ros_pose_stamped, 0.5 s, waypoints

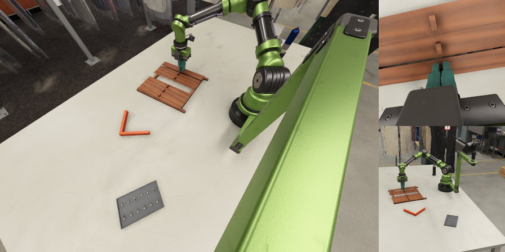R 446 -58 31, -1 0 -100, 99 12 -1, 7. Camera 19 448 528, 28 -38 -88, -80 -59 0
pose: {position: {x: 0.4461, y: -0.0582, z: 0.0309}, orientation: {x: -0.664, y: -0.748, z: 0.003, w: 0.002}}
gripper: {position: 0.0066}

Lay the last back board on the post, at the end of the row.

pose: {position: {x: 0.4479, y: -0.0565, z: 0.0277}, orientation: {x: -0.664, y: -0.747, z: -0.001, w: 0.001}}
gripper: {position: 0.0000}
